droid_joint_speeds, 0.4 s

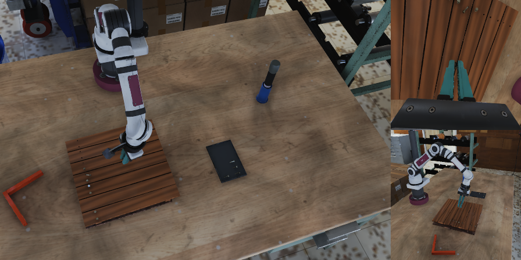R joints 2 45 87 -33 70 -115, 417 -60 85, -19 -19 -96, -96 -19 22, 6. Camera 1003 -117 1210, -47 24 -85, 32 94 8

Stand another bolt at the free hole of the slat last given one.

[0.83, -0.06, 0.11, 0.84, -0.08, -0.79, 1.00]
